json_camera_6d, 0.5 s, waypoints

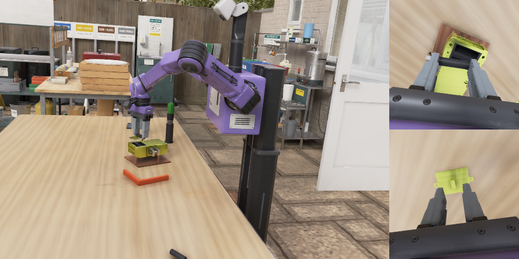R -306 -12 1937, -7 97 25, 66 -15 74, 30. L -228 17 1548, -7 97 24, -72 -22 66, 49. Base. Camera 1320, 7 -96 -25
{"right": {"position": [-0.306, -0.012, 1.937], "rotation": [-0.752, -0.214, 0.623, 0.655, -0.145, 0.741], "gripper": 0.030}, "left": {"position": [-0.228, 0.017, 1.548], "rotation": [-0.691, 0.127, -0.711, -0.719, -0.219, 0.659], "gripper": 0.049}, "base": [0.000, 0.000, 0.000]}

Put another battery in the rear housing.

{"right": {"position": [-0.306, -0.012, 1.937], "rotation": [-0.752, -0.214, 0.623, 0.655, -0.145, 0.741], "gripper": 0.030}, "left": {"position": [-0.227, 0.029, 1.581], "rotation": [-0.818, 0.086, -0.569, -0.570, -0.250, 0.782], "gripper": 0.044}, "base": [0.000, 0.000, 0.000]}
